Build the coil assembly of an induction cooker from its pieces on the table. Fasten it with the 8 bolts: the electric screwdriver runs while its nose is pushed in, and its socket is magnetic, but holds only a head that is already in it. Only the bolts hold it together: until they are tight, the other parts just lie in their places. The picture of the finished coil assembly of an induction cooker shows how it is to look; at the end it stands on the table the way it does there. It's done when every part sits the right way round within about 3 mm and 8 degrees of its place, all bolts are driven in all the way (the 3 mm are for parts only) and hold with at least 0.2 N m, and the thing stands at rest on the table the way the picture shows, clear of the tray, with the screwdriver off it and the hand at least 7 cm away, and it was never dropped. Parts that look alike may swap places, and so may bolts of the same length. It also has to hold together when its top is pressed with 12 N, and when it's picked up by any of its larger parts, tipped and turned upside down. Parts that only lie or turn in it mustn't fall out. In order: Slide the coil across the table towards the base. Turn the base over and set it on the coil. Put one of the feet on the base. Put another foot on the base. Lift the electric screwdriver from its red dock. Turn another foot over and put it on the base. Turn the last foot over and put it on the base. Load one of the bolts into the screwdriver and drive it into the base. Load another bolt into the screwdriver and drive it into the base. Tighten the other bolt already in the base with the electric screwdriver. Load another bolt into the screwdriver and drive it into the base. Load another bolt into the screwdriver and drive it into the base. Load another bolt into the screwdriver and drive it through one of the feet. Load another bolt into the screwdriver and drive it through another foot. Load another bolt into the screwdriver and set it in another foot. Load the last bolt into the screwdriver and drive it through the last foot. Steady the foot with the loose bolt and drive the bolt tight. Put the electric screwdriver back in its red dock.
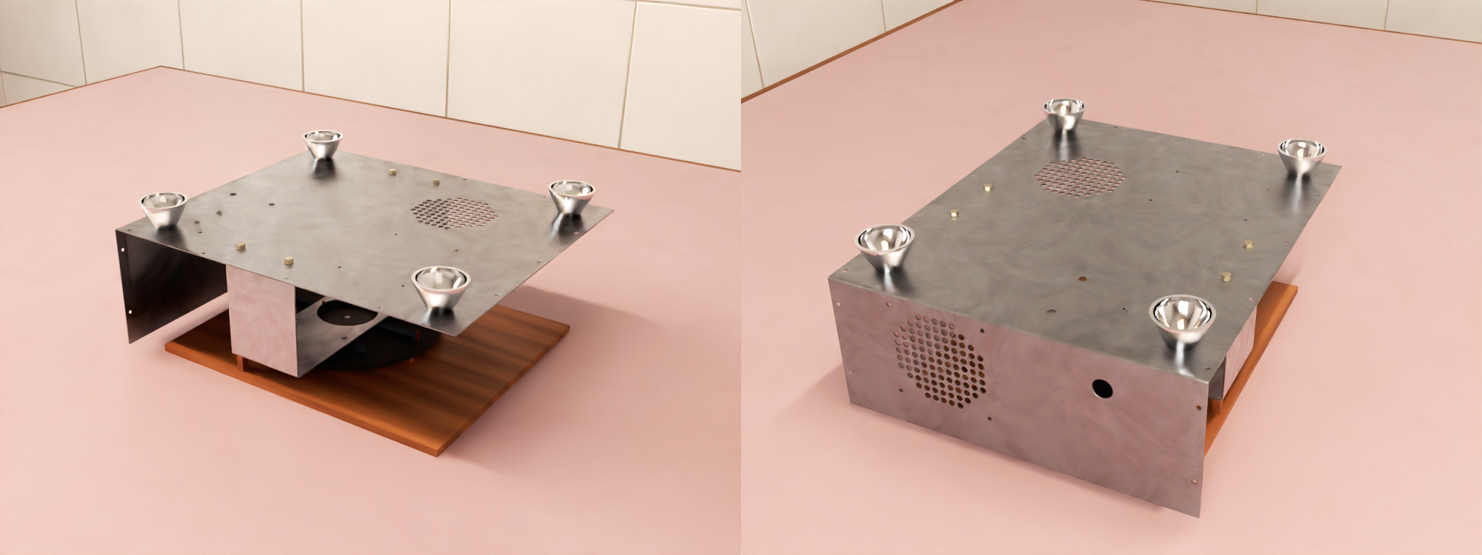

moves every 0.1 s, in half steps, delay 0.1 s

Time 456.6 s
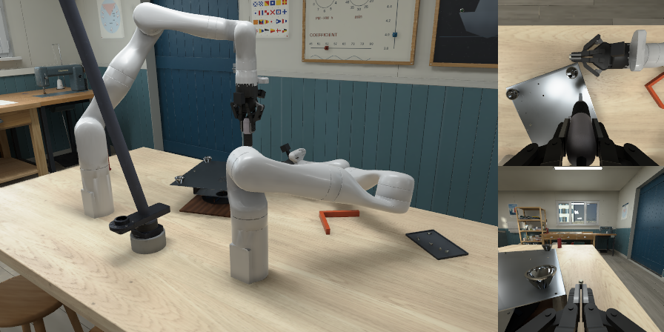C518 R511627632421509560560500580002e596607509 L497583604500600501580500440031e419491608

hold
hold
hold
hold
hold
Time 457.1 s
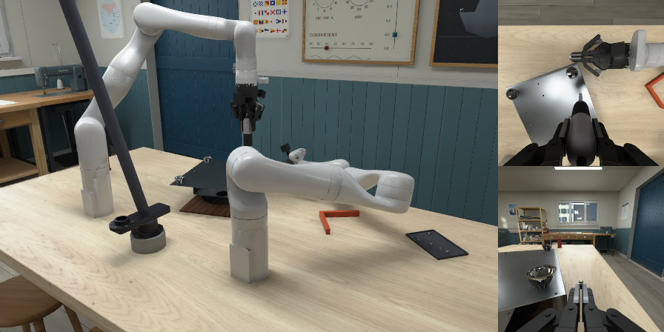C518 R511627632421509560560500580002e596607509 L497583604500600501580500440031e419491608

hold
hold
hold
hold
hold
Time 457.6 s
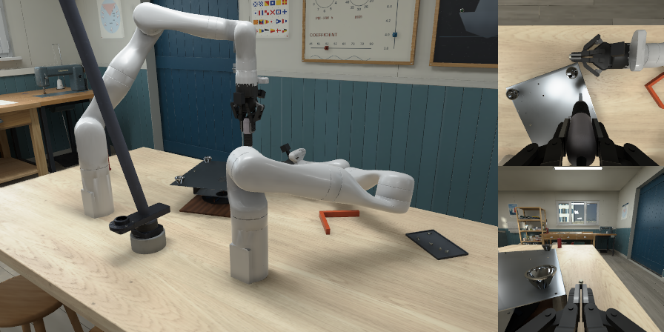C518 R511627632421509560560500580002e596607509 L497583604500600501580500440031e419491608

hold
hold
hold
hold
hold
